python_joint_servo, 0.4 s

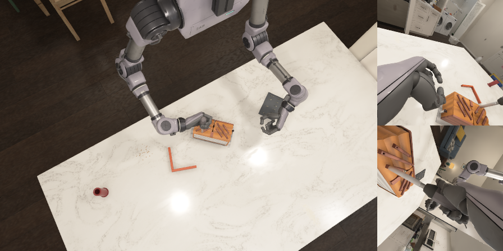R joints -22 19 94 -77 66 -9, 355 -144 253, 83 51 -22, -53 85 -5, 0, tips 62 97 79, 21 35 78, 5 29 63, -10 29 60, -27 40 72. L joints 5 1 91 58 -78 8, 443 68 203, -36 -81 -46, -93 29 22, 1, tips 15 -35 109, 22 -58 110, 5 -44 74, -11 -40 66, -27 -38 59. Torso joints 630. Base. Camera 572 -395 1358, -25 14 -96, 51 86 0
right.servo_j([-0.383, 0.328, 1.648, -1.342, 1.144, -0.154])
right.gripper.move(0.000)
right.move_thumb(0.062, 0.097, 0.079)
right.move_index(0.021, 0.035, 0.078)
right.move_middle(0.005, 0.029, 0.063)
right.move_ring(-0.010, 0.029, 0.060)
right.move_little(-0.027, 0.040, 0.072)
left.servo_j([0.087, 0.016, 1.593, 1.011, -1.359, 0.141])
left.gripper.move(0.001)
left.move_thumb(0.015, -0.035, 0.109)
left.move_index(0.022, -0.058, 0.110)
left.move_middle(0.005, -0.044, 0.074)
left.move_ring(-0.011, -0.040, 0.066)
left.move_little(-0.027, -0.038, 0.059)
torso.move(0.630)
base.move(0.000, 0.000, 0.000)

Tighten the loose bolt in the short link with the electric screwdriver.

right.servo_j([-0.396, 0.368, 1.727, -1.345, 1.132, -0.089])
right.move_thumb(0.065, 0.095, 0.080)
right.move_index(0.021, 0.034, 0.074)
right.move_middle(0.005, 0.031, 0.059)
right.move_ring(-0.010, 0.030, 0.057)
right.move_little(-0.028, 0.040, 0.070)
left.servo_j([0.087, 0.017, 1.594, 1.011, -1.360, 0.142])
left.move_middle(0.005, -0.044, 0.075)
left.move_ring(-0.012, -0.040, 0.066)
